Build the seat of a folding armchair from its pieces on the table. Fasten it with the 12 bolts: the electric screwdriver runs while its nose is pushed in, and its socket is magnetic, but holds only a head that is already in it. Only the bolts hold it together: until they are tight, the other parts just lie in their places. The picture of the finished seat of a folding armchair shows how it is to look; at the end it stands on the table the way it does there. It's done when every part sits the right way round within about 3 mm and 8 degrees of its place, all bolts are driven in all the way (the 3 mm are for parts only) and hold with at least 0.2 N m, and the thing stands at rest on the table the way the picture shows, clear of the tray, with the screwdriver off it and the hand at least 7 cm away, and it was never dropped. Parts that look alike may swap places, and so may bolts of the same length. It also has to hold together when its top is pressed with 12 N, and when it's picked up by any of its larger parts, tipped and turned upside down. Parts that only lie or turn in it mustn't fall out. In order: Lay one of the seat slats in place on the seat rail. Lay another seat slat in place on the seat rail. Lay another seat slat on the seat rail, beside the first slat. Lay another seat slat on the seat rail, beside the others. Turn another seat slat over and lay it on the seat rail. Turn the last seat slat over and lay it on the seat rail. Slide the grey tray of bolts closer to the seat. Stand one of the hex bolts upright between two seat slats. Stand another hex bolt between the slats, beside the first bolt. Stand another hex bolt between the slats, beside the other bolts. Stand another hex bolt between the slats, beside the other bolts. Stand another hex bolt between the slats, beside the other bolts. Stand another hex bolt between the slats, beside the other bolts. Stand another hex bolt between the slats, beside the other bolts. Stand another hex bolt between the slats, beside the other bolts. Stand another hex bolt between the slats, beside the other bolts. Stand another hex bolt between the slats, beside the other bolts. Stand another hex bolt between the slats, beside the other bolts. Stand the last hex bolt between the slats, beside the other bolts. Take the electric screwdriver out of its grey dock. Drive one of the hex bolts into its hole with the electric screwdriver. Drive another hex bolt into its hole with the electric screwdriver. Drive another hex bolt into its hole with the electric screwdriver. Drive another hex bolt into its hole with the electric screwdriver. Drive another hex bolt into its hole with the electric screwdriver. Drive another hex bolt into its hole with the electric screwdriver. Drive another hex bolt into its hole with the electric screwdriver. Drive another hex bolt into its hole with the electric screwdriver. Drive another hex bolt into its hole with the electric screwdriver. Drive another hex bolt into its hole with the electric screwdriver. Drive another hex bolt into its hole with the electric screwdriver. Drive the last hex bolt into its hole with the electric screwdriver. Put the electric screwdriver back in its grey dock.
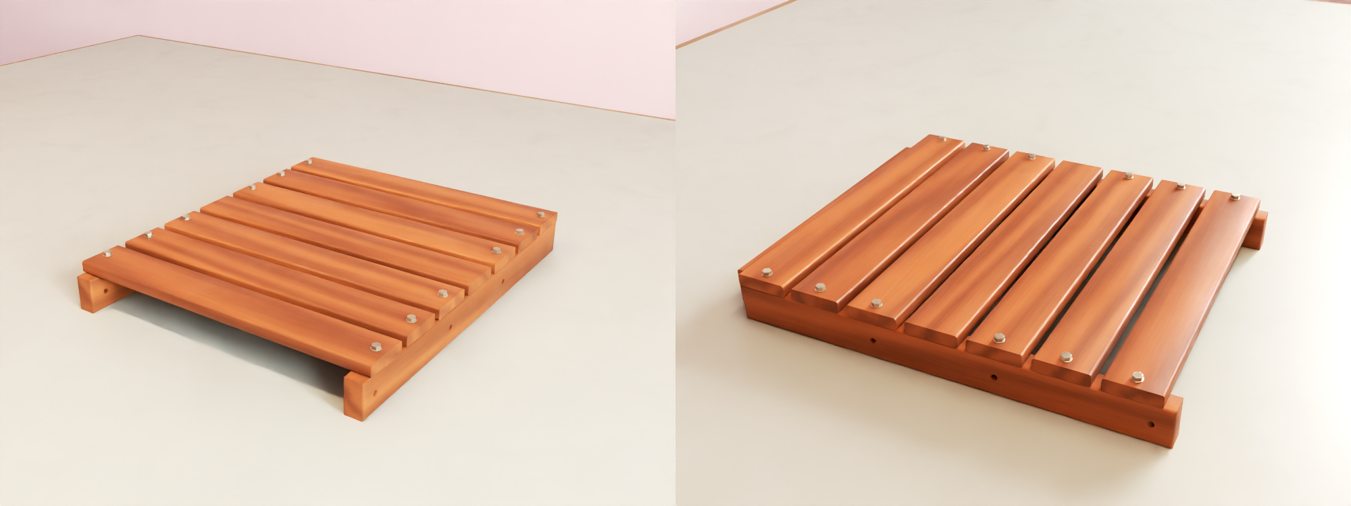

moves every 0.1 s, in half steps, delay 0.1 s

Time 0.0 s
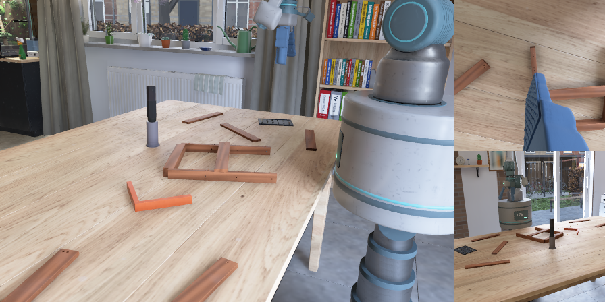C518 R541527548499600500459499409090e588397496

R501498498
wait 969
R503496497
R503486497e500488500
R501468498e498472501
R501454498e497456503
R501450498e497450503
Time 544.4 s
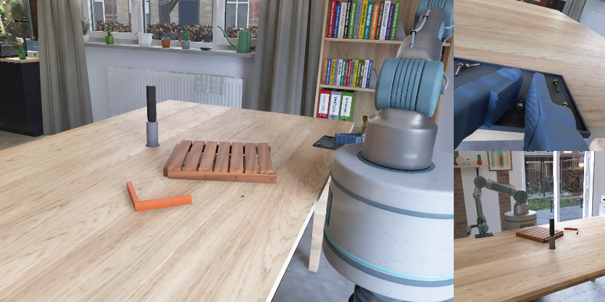C518 R602595586420518558559506580009e650490542

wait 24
R500502500
R500504500
R499498498
hold
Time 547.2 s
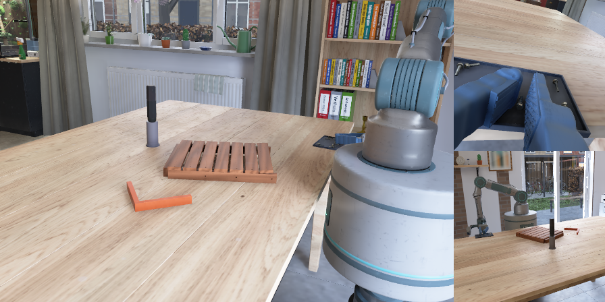C518 R602596586420518558559506580009e650490542

hold
hold
hold
hold
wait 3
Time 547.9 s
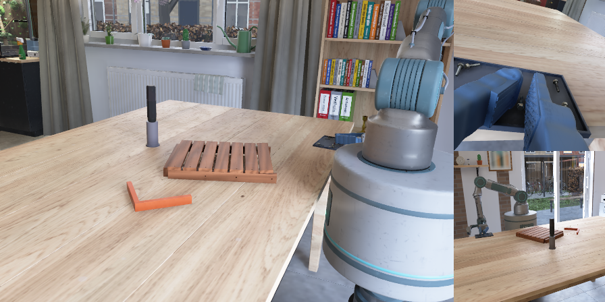C518 R602595586420518558559506580009e650490542

hold
hold
hold
hold
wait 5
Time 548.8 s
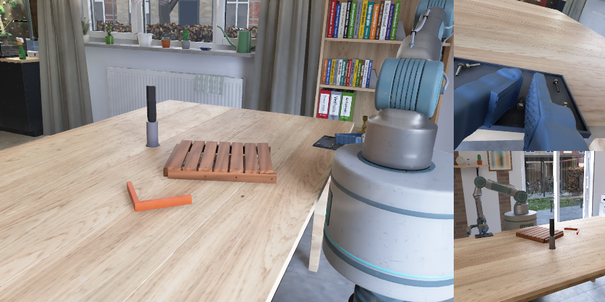C518 R602595586420518558559506580009e650490542

hold
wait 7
R500500500500500500503
R500500500500500500503
R501502498500500500503
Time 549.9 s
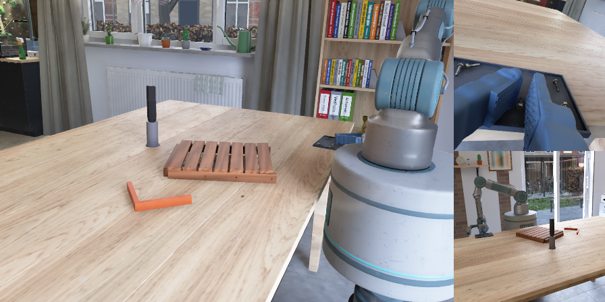C518 R602595586420518558559506580012e650490542

R499502498501500498495
hold
hold
R501502498500500500500
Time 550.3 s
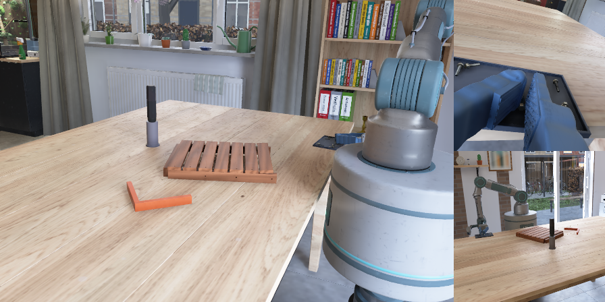C518 R602596586420518558559505580005e649490542

hold
hold
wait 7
R501500498
hold
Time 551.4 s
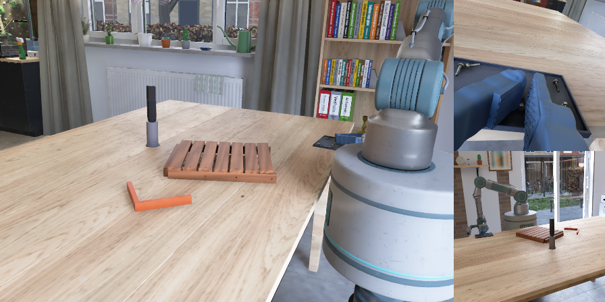C518 R602596586420518558559506580005e650490542

R501498498
R501496498
R501492498
R500490500
R500488500
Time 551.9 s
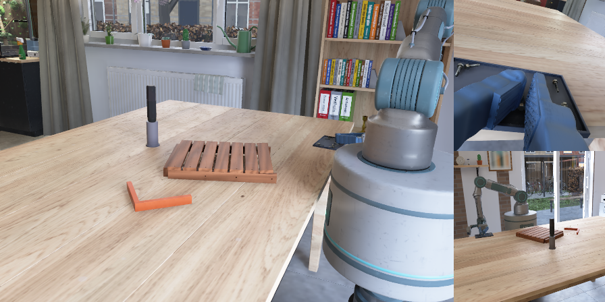C518 R602595586420518558559506580005e649489541

R501486498
R501488498
hold
hold
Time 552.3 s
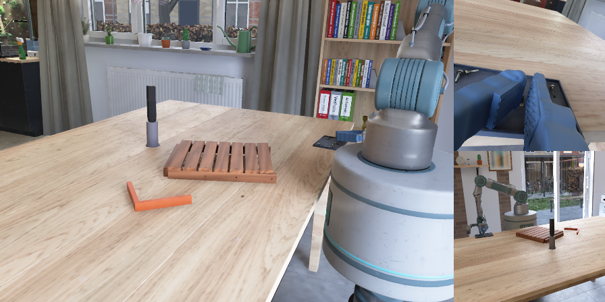C518 R602593586420518558559506580005e649487541

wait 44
R499496498
R501488498
R501478498
R499466498
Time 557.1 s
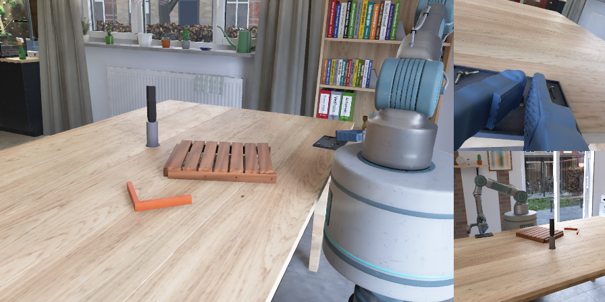C518 R602591586420518558559506580005e649485540

R493458494501496498500
R485454488500490494500
R472454480501482490500
R453464468500470484500
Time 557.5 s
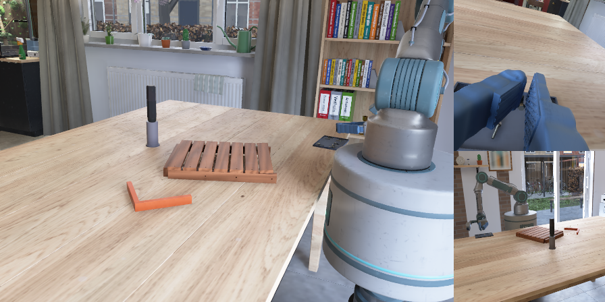C518 R600583584418521554556504583005e644475536

R437476458501458480500
R423488448502446476500
R417496440501440473500
R417502438502438476500
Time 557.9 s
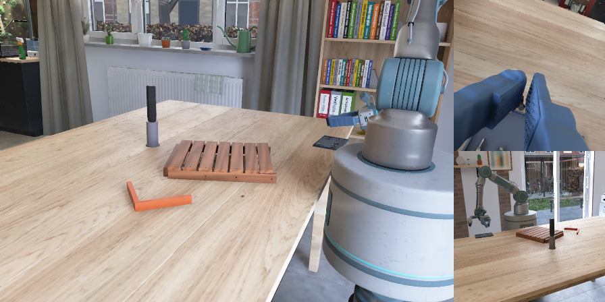C518 R585579575409534525525496597005e631465534

R421504439501440480500
R423504441500440484500
R423502441502438486500
R423502440501434490500
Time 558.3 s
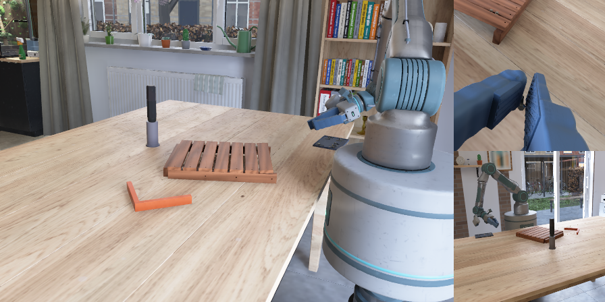C518 R568580563413547484479495598005e614462537

R421500439498432491500
R419500438495432495500
R419500438495434496500
R427500441494436500500
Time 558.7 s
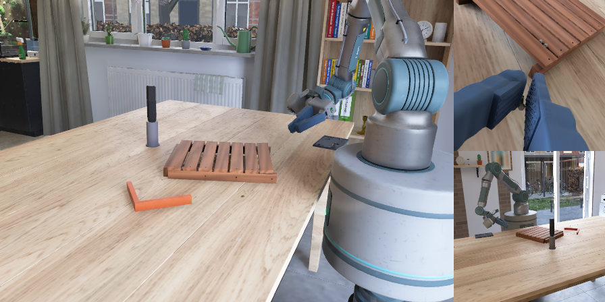C518 R550580550435551443434499575005e592465540

R433498442491438504500
R436498447488442505500
R435498451488444505500
R442504455488450505500
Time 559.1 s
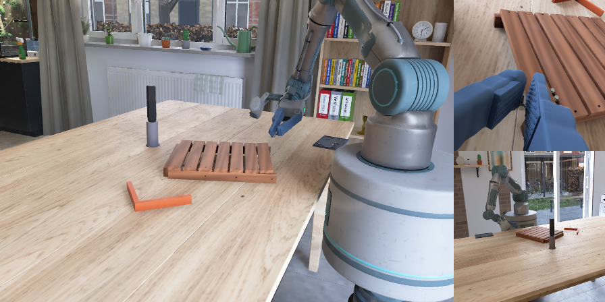C518 R534581538468546417407501537005e570474541

R452510462488460505500
R468514475491472504500
R480516482493484502500
R491514489495494503500
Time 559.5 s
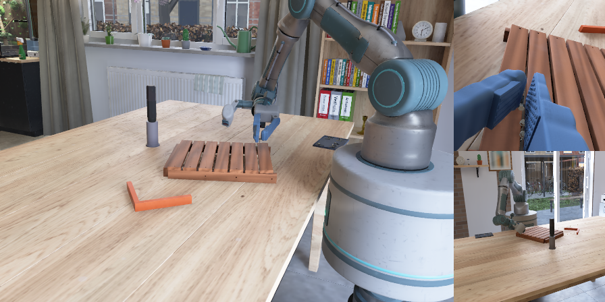C518 R525584531492539408400500509005e557483541

R499510496499498502500
hold
R501500498
hold
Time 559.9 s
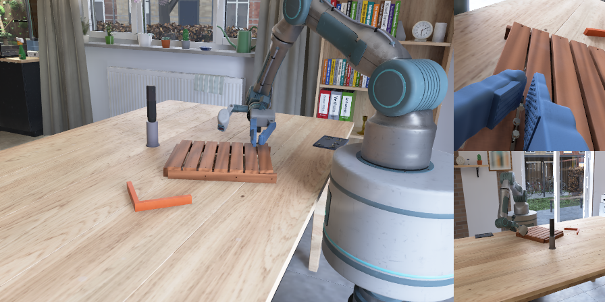C518 R524586530493538408400499507005e556485541

hold
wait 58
R501502498
R501506498
R501506498
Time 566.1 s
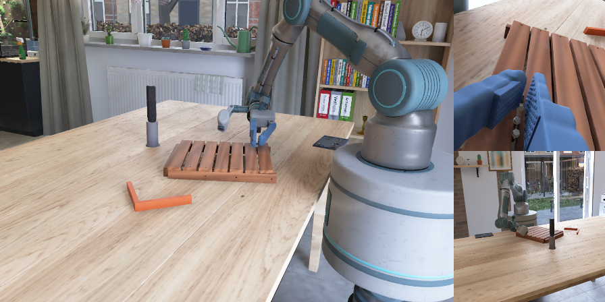C518 R524587530493538408400499507005e556485542

R503504497
hold
R501498498500500500503
hold
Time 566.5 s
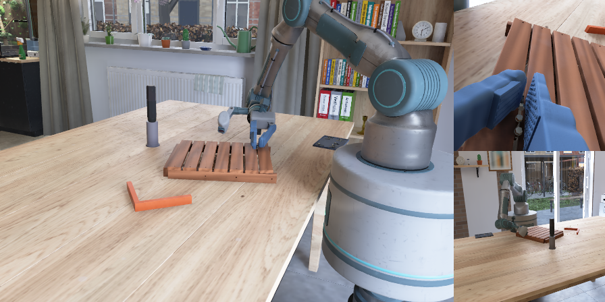C518 R524588530493537408400499507006e556486542

R501496498
R501492498
R501488498
R501488498
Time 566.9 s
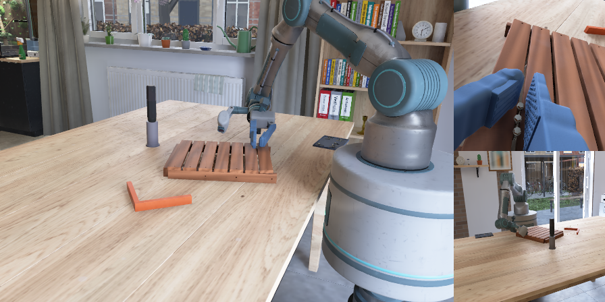C518 R524586530493537408400499507008e556485541

R501490498500500500514
hold
R501496498
hold
